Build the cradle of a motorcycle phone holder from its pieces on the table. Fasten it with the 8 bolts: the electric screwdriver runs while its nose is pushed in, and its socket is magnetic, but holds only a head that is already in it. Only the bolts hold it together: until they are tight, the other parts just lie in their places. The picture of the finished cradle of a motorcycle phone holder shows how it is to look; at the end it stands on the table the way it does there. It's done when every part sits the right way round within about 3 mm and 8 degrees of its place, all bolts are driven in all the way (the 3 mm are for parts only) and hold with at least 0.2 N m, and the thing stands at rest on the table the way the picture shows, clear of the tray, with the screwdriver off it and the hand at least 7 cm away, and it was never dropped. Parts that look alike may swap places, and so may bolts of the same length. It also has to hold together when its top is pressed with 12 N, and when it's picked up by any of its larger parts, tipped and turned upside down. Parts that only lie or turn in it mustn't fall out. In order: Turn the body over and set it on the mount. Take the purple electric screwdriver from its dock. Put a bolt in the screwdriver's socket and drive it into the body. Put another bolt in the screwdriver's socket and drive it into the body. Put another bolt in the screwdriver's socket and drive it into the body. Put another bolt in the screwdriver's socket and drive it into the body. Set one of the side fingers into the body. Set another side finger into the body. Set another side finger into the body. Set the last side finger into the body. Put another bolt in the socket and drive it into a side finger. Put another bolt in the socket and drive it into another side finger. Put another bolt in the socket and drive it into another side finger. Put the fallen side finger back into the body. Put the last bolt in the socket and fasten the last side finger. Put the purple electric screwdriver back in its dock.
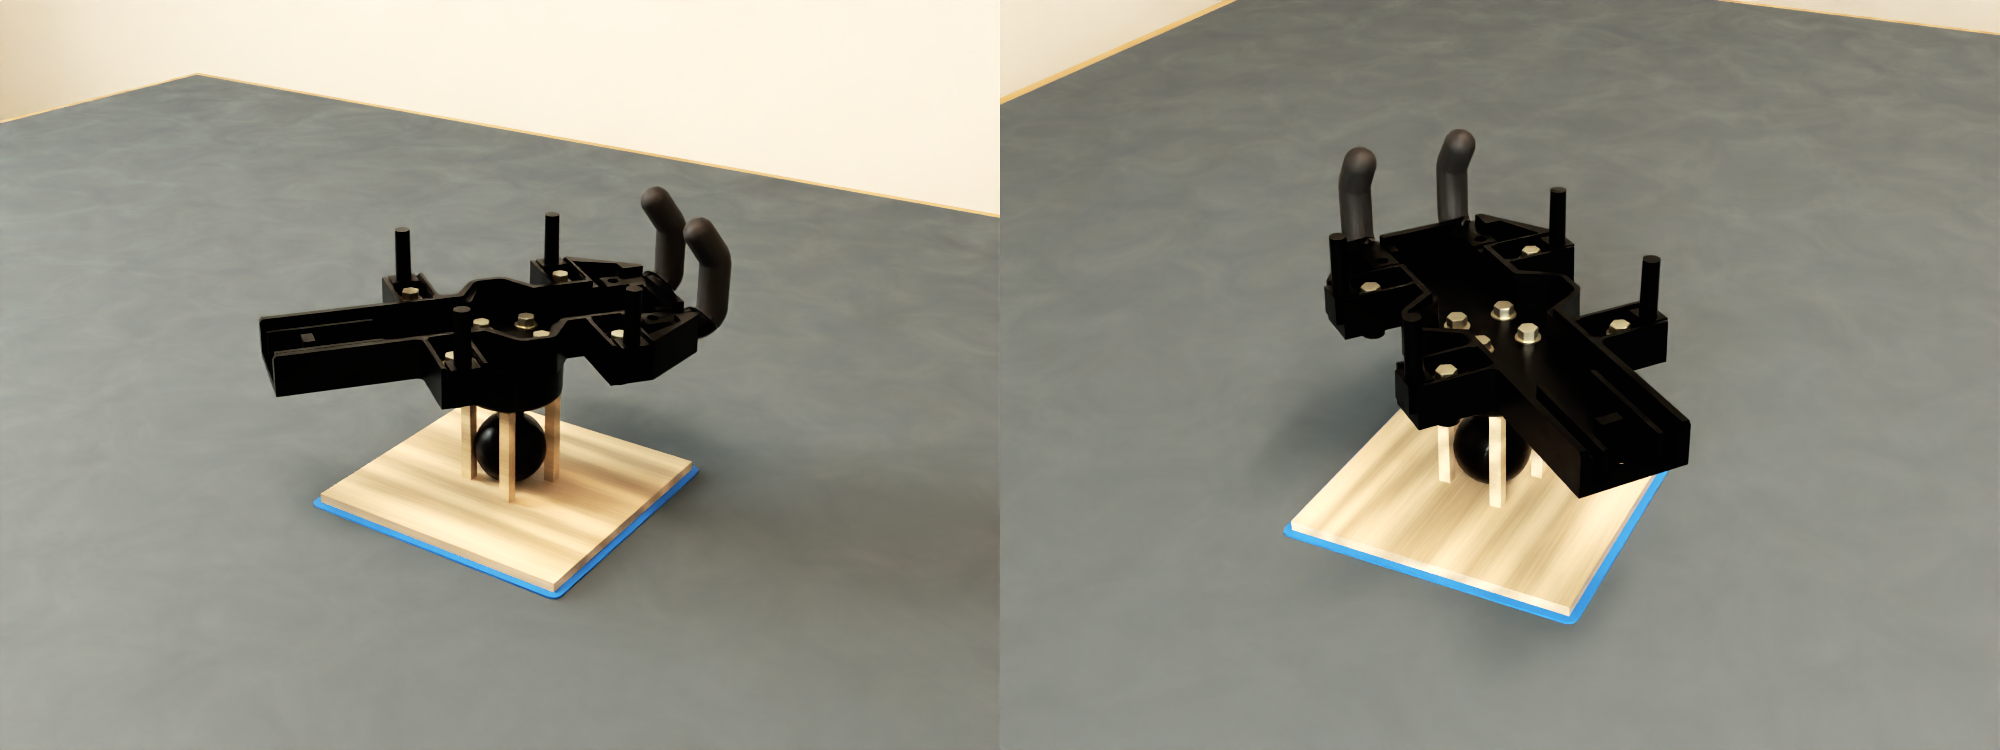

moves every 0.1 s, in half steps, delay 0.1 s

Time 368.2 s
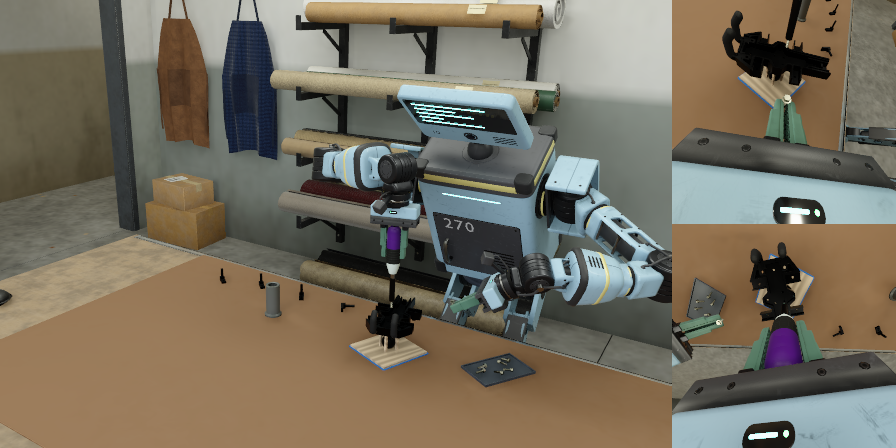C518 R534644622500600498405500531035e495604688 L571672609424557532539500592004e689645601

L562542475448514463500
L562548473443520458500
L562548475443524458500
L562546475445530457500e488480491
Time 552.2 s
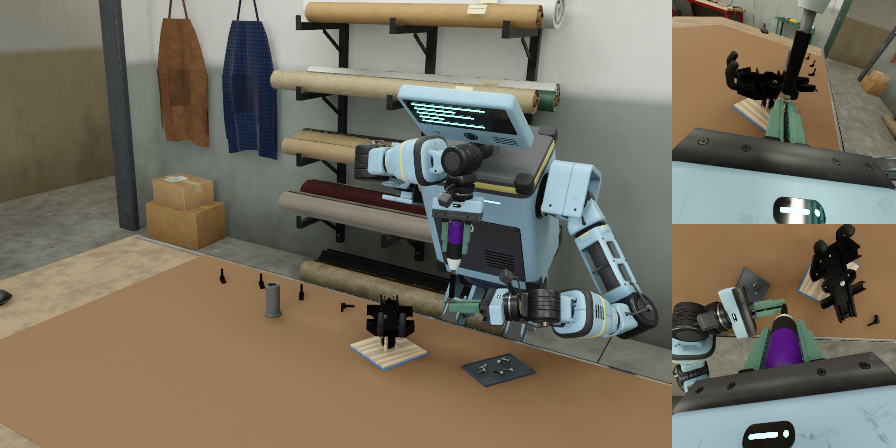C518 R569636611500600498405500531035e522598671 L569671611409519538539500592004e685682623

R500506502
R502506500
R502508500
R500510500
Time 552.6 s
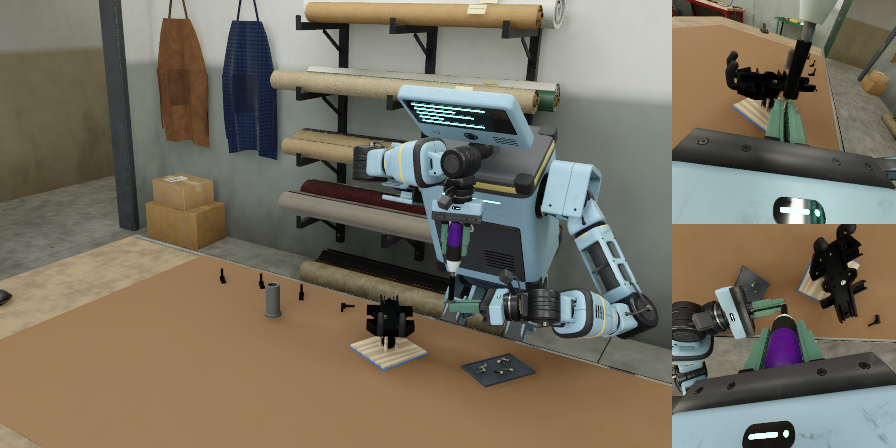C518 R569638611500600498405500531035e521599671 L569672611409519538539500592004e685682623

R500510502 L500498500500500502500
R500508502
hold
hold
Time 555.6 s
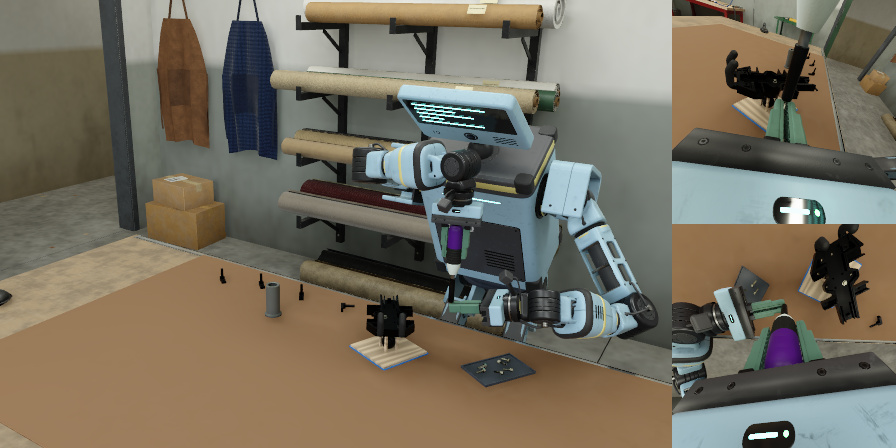C518 R569639611500600497405501531035e521599671 L569672611410519538539500592004e685682623

R500498500 L500498500
R500496500
L504502499
L522498491500500498500
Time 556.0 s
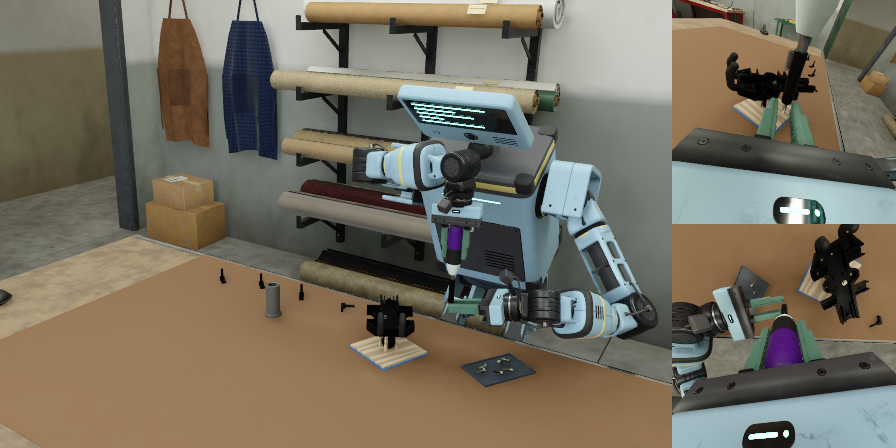C518 R569640611500600498405500531035e521600671 L569671611409518538539500592018e685683623

R498494500 L545496481497500495491e537476493
R488488501 L558510483489502478500
R470482503 L560526486478502460500
R442492507 L553538490469504446500
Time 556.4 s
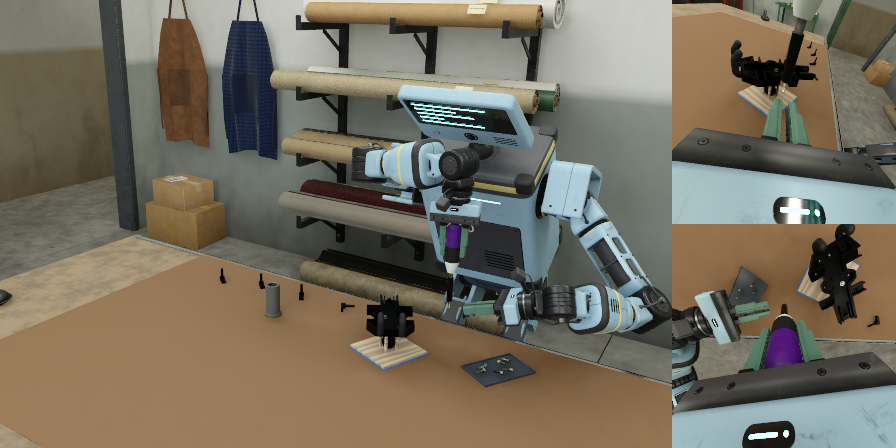C518 R567638611500600498405500531035e520599671 L579672608412531537539501592008e692677622

R419506513e443502530 L548548493463508439500
R409514513 L548550493459510438500
R408512511 L552546492459514440500
R408512511 L554544492459518440500
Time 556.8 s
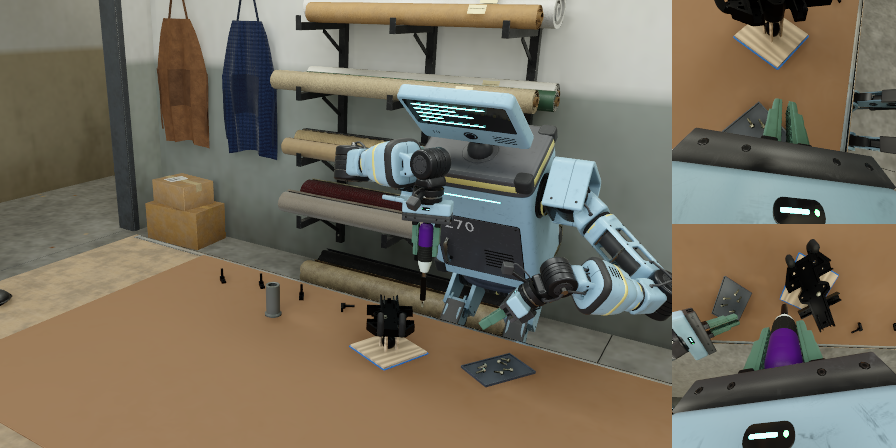C518 R549639613500600498405501531035e510600677 L589683606438574527547507588008e696663613

R411512512 L552540492461522439500
R429516512 L548536493464524441500
R451522509 L544532494469526444500
R476526503 L536526496478524456500
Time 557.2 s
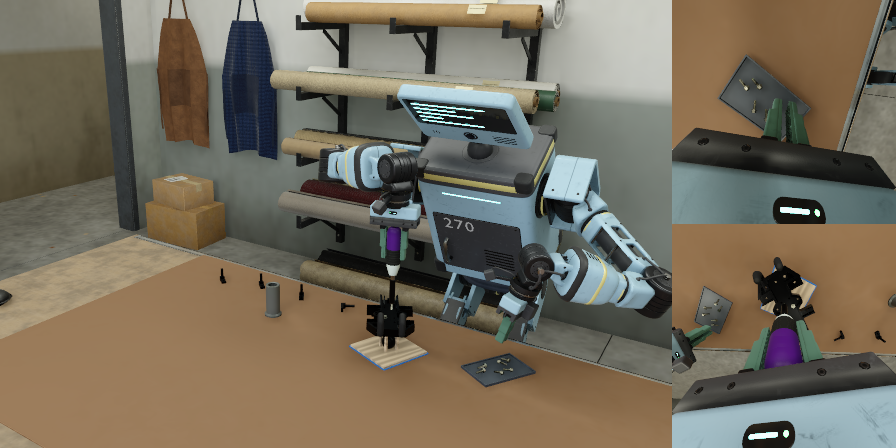C518 R532643616500600498405501531035e499603684 L600691604480598509564506577008e688658606

R492528500 L526518496485518469500e470488484
R500520500 L514510499492510483500
R500510500
R500504500
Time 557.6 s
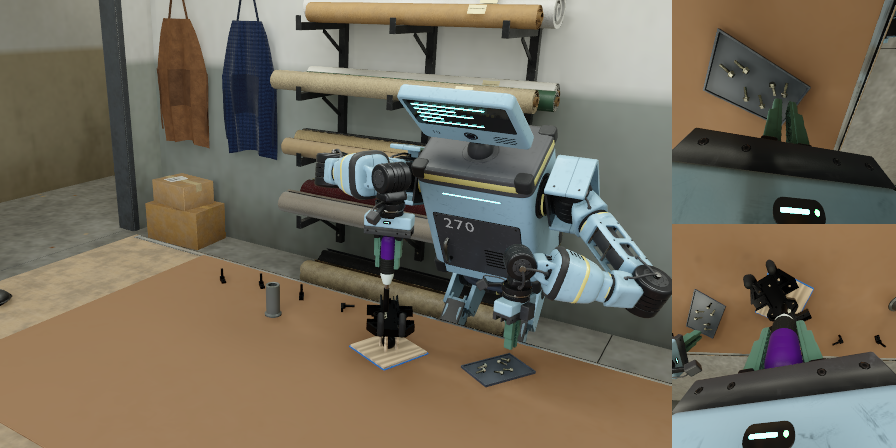C518 R530649616500600498405500531035e497606685 L605694604500600500572500569008e681656603

R500504500
hold
hold
hold
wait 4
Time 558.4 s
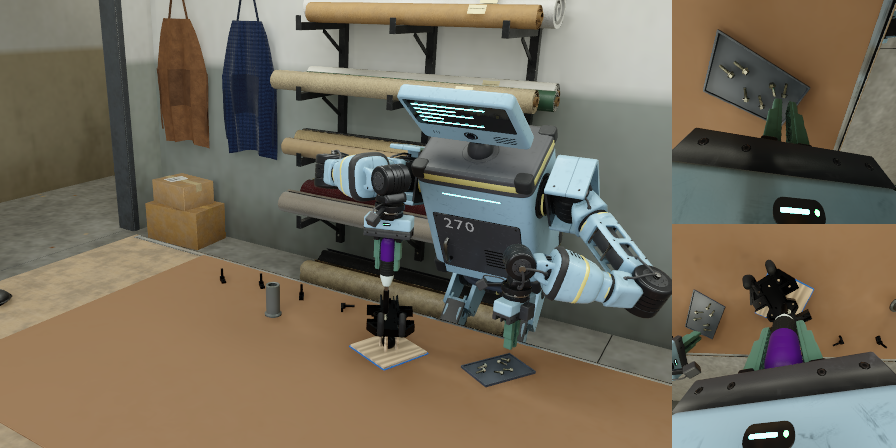C518 R530649616500600498405500531035e496607685 L605694604500600500572500569008e681656603

hold
hold
hold
hold
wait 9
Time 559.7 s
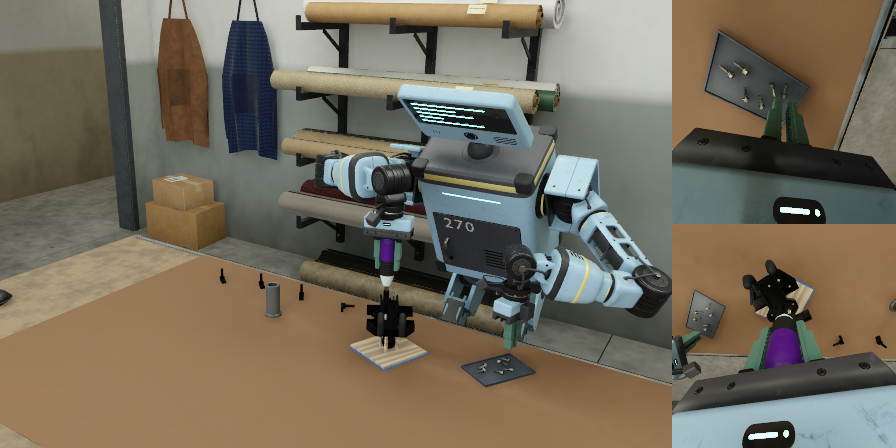C518 R530649616500600498405500531035e496607685 L605694604500600500572500569008e681656603

hold
hold
hold
hold
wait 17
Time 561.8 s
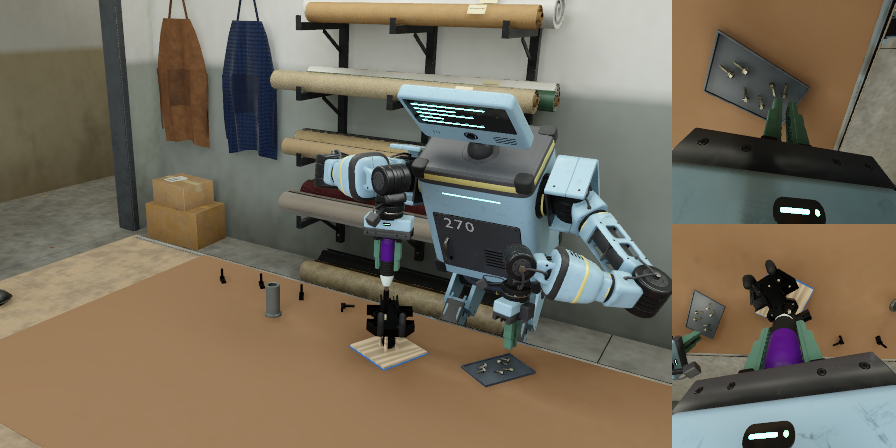C518 R530649616500600498405500531035e496607685 L605694604500600500572500569008e681656603

hold
hold
hold
hold
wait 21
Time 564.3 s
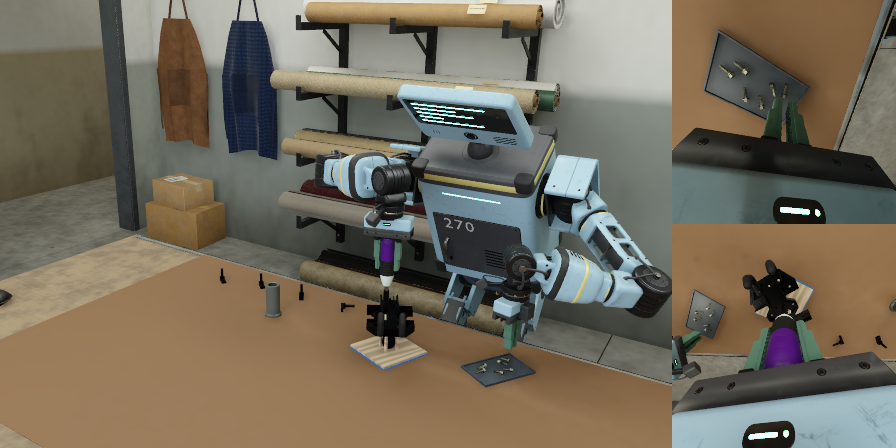C518 R530649616500600498405500531035e496607685 L605694604500600500572500569008e681656603

hold
hold
hold
hold
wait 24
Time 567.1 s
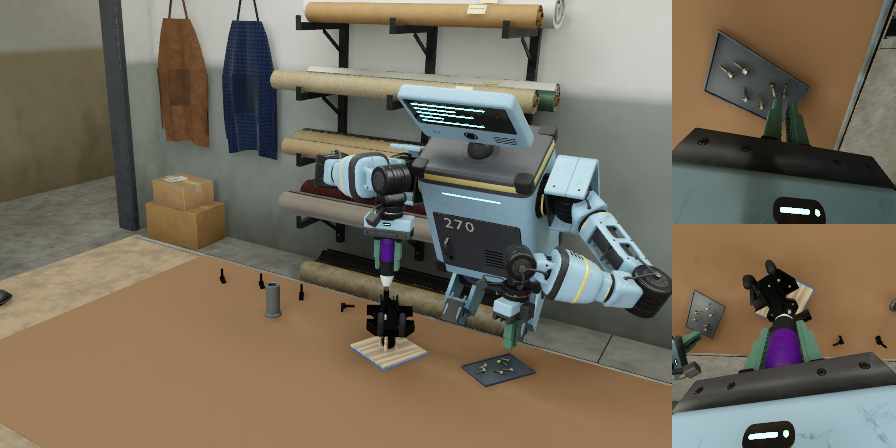C518 R530649616500600498405500531035e496607685 L605694604500600500572500569008e681656603

hold
hold
hold
hold
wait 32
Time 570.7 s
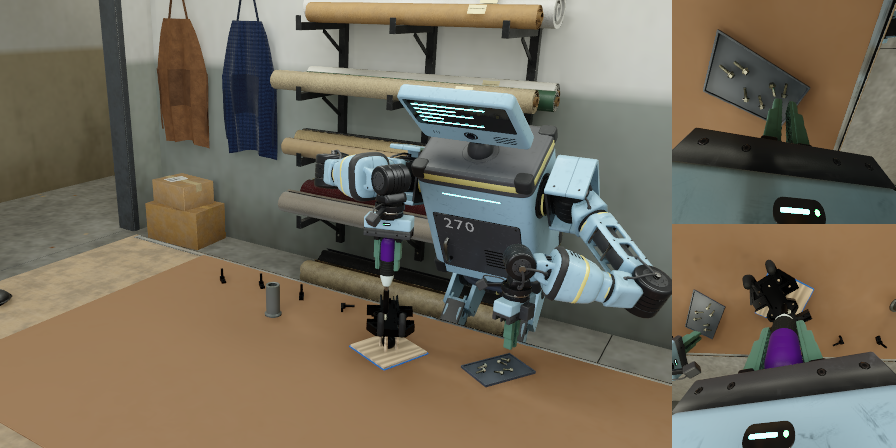C518 R530649616500600498405500531035e496607685 L605694604500600500572500569008e681656603

hold
hold
hold
hold
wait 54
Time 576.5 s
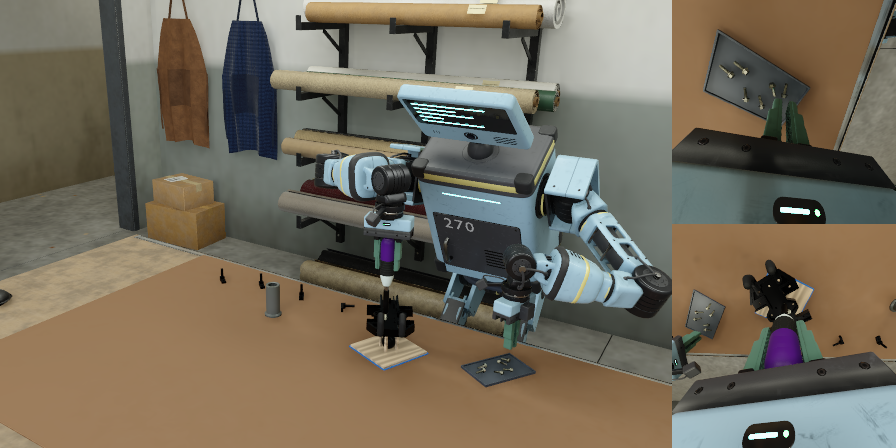C518 R530649616500600498405500531035e496607685 L605694604500600500572500569008e681656603

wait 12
L499502502
R500500500 L494520510
R500504500 L487536515
R500508500 L489534513
R500510500 L494524508
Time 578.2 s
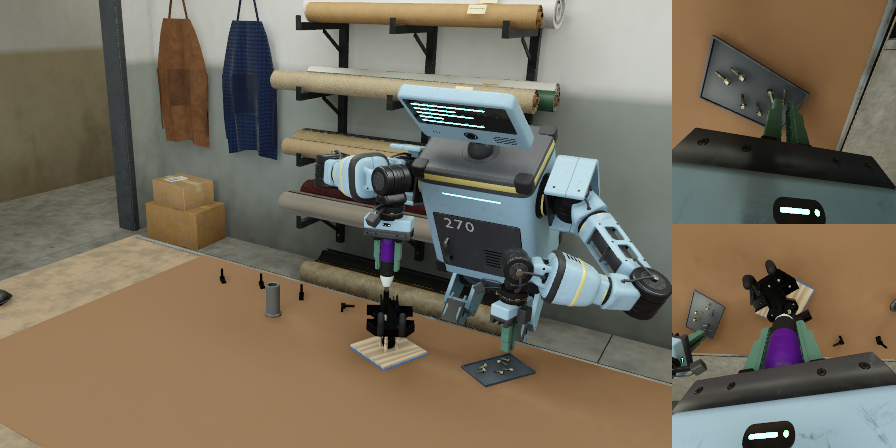C518 R530650616500600498405500531035e496607685 L604698605500600500572500569008e680658603

R500506500 L497516503
L500512500
L500510500
L502510500
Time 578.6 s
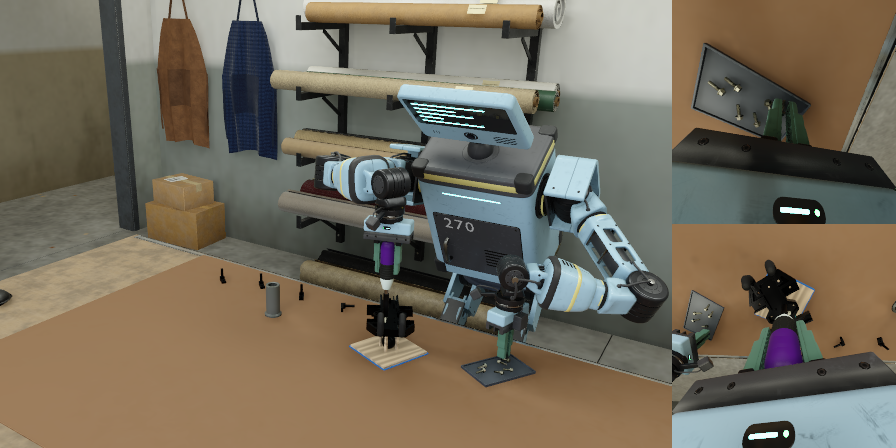C518 R530652616500600498405500531035e496608685 L603702606500600500572500569008e679660604

L500510500
L500508500
L500506500
hold
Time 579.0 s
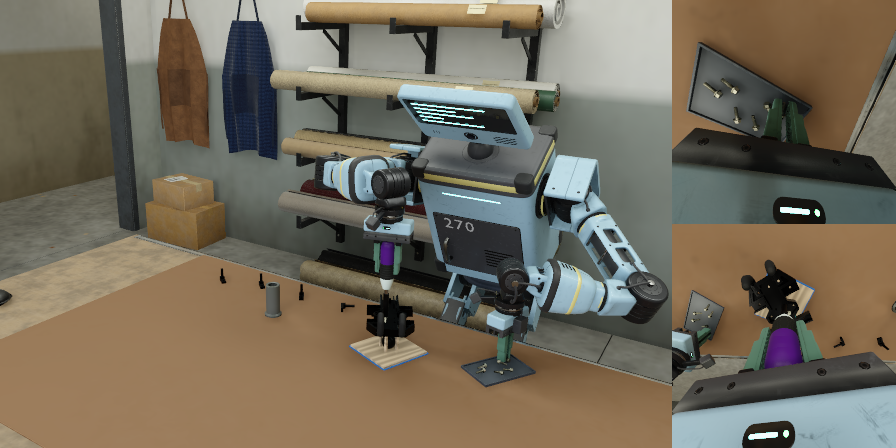C518 R530652616500600498405500531035e496608685 L603705606500600500572500569008e679661605

hold
L500500500500500500492
hold
hold
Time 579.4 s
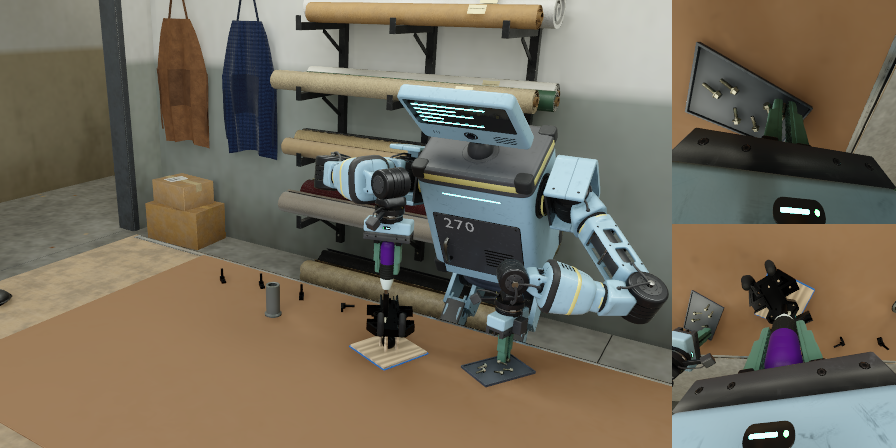C518 R530652616500600498405500531035e496608685 L603705606500600500572500569004e679661605

hold
hold
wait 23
R500502500 L500490500
R500510502 L498466500
